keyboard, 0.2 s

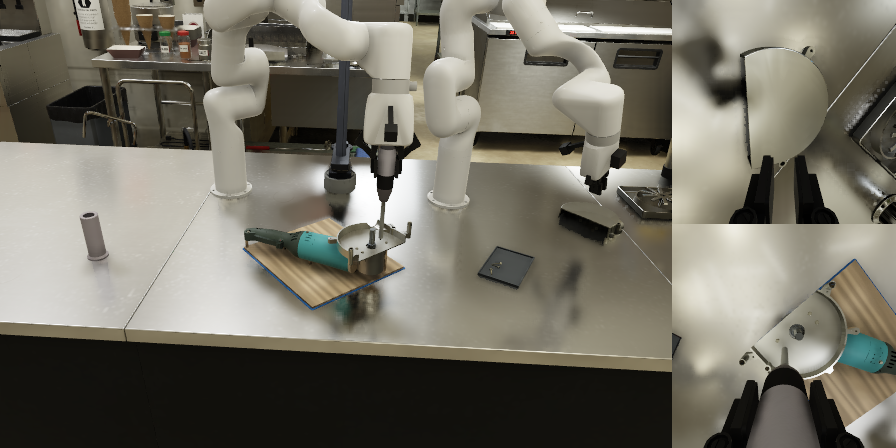R 117 411 1008, 0 98 -19, -100 1 5, 38. L 705 538 1233, 29 93 24, 72 -38 58, 15. Camera 674, 1 48 88, 100 -3 0

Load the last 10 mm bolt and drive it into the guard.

R> f4 w1 x38
